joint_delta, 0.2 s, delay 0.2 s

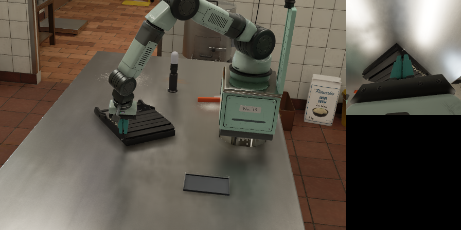R joints -36 58 -8 95 -16 37 130, 447 166 61, 3 -31 -95, 99 11 0, 6. Camera 143 1740 874, 7 -90 -42, -99 -11 6

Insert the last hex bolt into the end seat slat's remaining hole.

R500503500499500498500497
